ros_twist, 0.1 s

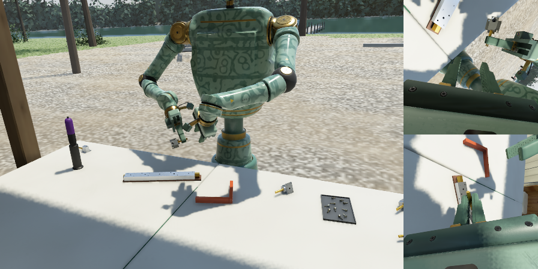R 365 -96 144, 49 60 -63, 59 30 74, 7. L 422 10 197, -49 -48 -73, -44 -58 68, 38. Base. Camera 1419 505 618, -84 -41 -35, -42 91 -4

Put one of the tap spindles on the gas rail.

right_twist: {linear: {x: 0.002, y: 0.208, z: 0.046}, angular: {x: 0.22, y: -0.62, z: 0.23}}
right_gripper: {position: 0.000}
left_twist: {linear: {x: 0.000, y: 0.000, z: 0.000}, angular: {x: 0.00, y: 0.00, z: 0.00}}
left_gripper: {position: 0.038}
cmd_vel: {linear: {x: 0.000, y: 0.000}, angular: {z: 0.00}}
